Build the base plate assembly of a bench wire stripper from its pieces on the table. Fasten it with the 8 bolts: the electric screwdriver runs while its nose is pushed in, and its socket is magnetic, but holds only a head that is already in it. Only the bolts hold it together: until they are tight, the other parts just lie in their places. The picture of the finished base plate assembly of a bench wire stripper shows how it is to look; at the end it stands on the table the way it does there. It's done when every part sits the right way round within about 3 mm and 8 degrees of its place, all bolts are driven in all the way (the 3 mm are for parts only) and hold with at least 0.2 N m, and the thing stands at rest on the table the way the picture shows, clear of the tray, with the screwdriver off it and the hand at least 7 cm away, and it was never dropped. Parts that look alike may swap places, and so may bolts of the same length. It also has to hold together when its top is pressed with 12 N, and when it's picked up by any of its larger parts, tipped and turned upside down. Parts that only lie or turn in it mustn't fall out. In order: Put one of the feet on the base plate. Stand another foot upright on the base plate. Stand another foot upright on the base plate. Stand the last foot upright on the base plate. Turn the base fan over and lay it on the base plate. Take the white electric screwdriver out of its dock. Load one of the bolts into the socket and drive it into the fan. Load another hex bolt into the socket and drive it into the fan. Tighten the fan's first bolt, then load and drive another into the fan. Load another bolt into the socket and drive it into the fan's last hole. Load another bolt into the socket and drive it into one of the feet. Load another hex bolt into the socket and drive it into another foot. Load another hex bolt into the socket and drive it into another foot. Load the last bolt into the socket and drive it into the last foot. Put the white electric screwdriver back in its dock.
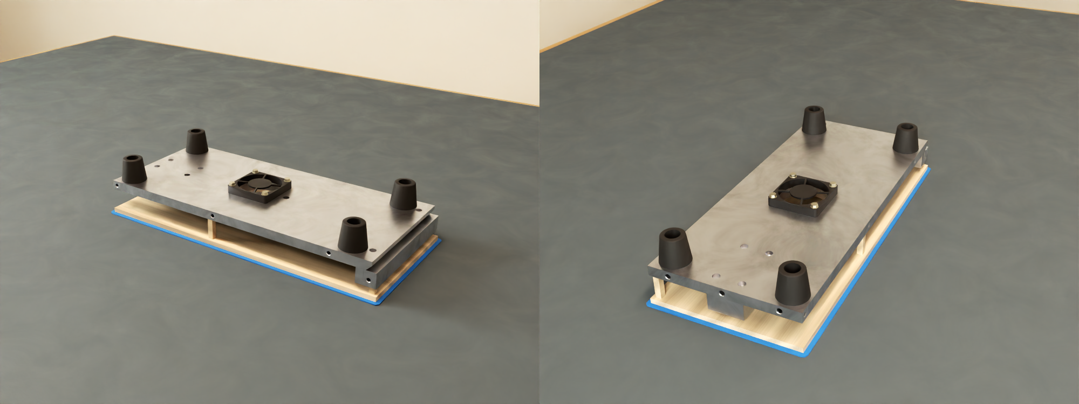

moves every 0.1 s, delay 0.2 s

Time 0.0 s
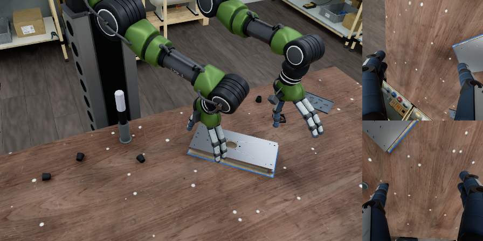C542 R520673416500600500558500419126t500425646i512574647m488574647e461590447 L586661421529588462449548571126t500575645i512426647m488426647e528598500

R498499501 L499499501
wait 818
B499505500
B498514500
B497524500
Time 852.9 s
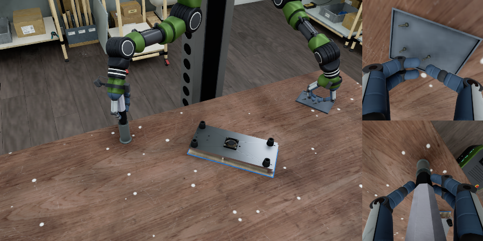C542 R447693469501600500522499598026t500479645i512521646m488523646e505640554 L652723530481598508590520461009t500513630i512488630m488488631e618638609

Rt500503499i500498500m500498500
Rt500516493i500489496m500487496
Rt500527487i500480492m500478493
Rt500531483i500476489m500475490
Ri500477490
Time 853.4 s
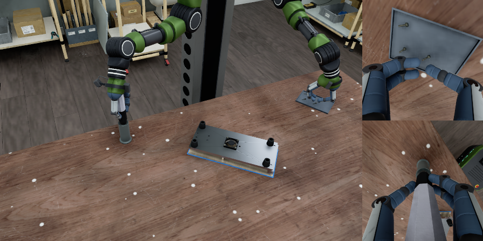C542 R447693469501600500522499598020t500482644i512517646m488520646e505640554 L652723530481598508590520461009t500513630i512488630m488488631e618638609

hold
hold
hold
hold
hold
hold
hold
hold
hold
Rt500529484
hold
hold
hold
hold
hold
hold
hold
Rt500529485
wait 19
Rm500476490
hold
Ri500477490
hold
hold
hold
hold
hold
hold
hold
hold
hold
hold
hold
hold
hold
hold
hold
hold
hold
Rt500528486
hold
hold
hold
hold
hold
hold
hold
hold
hold
hold
Ri500477489
hold
hold
hold
hold
hold
Rm500476489
hold
hold
hold
hold
hold
hold
hold
hold
hold
hold
hold
L499501500500502500500t500499499m500501500
L497505499500506500500t500497498i500502499m500502499
L496508499500508500500t500495497i500503499m500504498
L497510500500507500500t500494497i500504498m500504498
L499510501
L500509501t500497499i500503499m500503499
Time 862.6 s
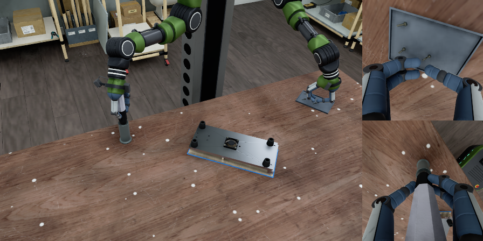C542 R447693469501600500522499598020t500482644i512517646m488520646e505640554 L651725529482598509587520455003t500510627i512490629m488490629e618638608

L501508501t500503503i500499502m500498502
L501506500m500498502
L500505501t500498503i500503502m500503502
L500504501
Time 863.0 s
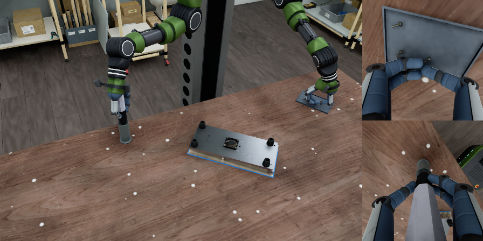C542 R447693469501600500522499598020t500482644i512517646m488520646e505640554 L651728529482598510586520453000t500508628i512491629m488492629e619637607

Li500505500
L500504502t500499500i500502499m500502499
Lt500497498i500504498m500504498
Lt500496497i500505497m500505497
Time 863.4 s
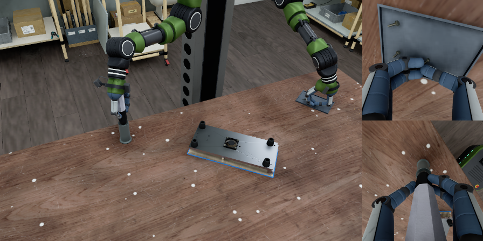C542 R447693469501600500522499598020t500482644i512517646m488520646e505640554 L651729529482598509586520453000t500505629i512494631m488494631e619637607

L499502502t500496498
L499499502t500499500i500501499m500502499
L499496502i500501500
L499493502
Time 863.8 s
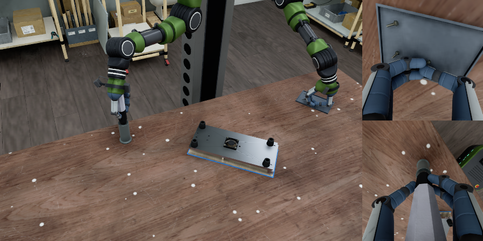C542 R447693469501600500522499598019t500482644i512517646m488520646e505640554 L651729529482598509586520453000t500503627i512497629m488496630e619637606

L499490501
L499489501
L500489501
Rt500528487 L500491501
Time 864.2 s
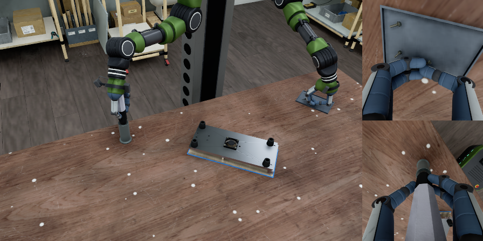C542 R447693469501600500522499598019t500482644i512517646m488520646e505640554 L651727529482598510586520453000t500504628i512496630m488496630e619638608

L500493501
hold
Rt500528486
hold
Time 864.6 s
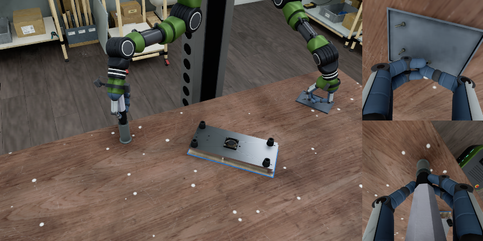C542 R447693469501600500522499598020t500482645i512517646m488520646e505640554 L651724529482598510586520453000t500504628i512496630m488496630e618638609

hold
hold
hold
hold
hold
hold
hold
hold
hold
hold
hold
hold
hold
hold
hold
hold
hold
hold
Rm500475489
hold
hold
hold
hold
hold
hold
hold
hold
Ri500476489
hold
hold
hold
Rt500528487
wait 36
R500501502
R500492502 L500493501499499501500
R500479501 L500483500499498503500
R500465501 L498479496497492509500
R499453501 L497481493494485517500
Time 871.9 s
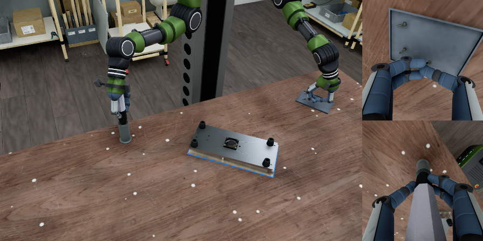C542 R447691469502600501522499598019t500482645i512517646m488520646e505640554 L650722529481598509586521454000t500504628i512496630m488496630e618638610

R500449502 L496485489493479523500
R500449502 L495487487492476526500
R503450501500499500500 L495488486493475528500
R506451500500498500500 L495489486494475528500
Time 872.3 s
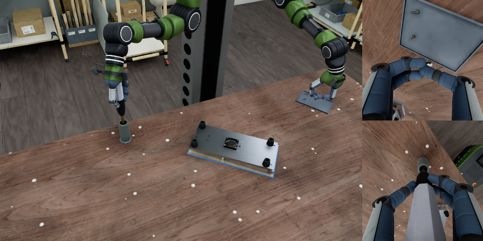C542 R447676470501600500522499598019t500482645i512517646m488520646e504639552 L649717525459591496588537470000t500504628i512497630m488496630e621638609

R520457498500493500500 L495488487496475528500
R537466495500487499500 L494489488497474528500
R552476493500482499500 L494489488499474529500
R560482491500480499500 L494490488500474529500
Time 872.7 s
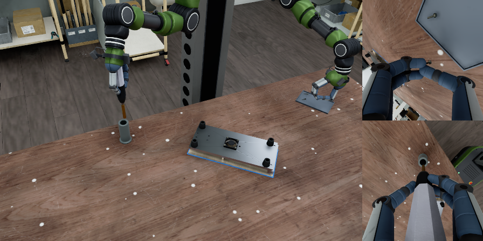C542 R453662468501600500516500599019t500482645i512517646m488520646e503639550 L646713520437573475577563491000t500504628i512497630m488496630e626636607

R564485491500479499500 L494490488501474529500
R565486491500479499500 L493489487502475528500
R565487493500479499500 L492489487503475528500
R565487494500480499500 L491490487504475529500
